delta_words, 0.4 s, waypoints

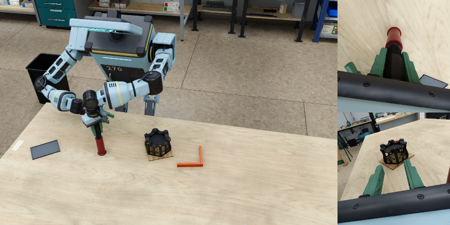R -354 1204 1423, 91 10 -40, -41 0 -91, 40. L -396 1186 1300, 0 100 1, -80 1 -60, 28. Base. Camera 2098, -2 64 77, 100 3 0

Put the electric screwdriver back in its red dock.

R right 0 L down 2 tipaway 0 close 28
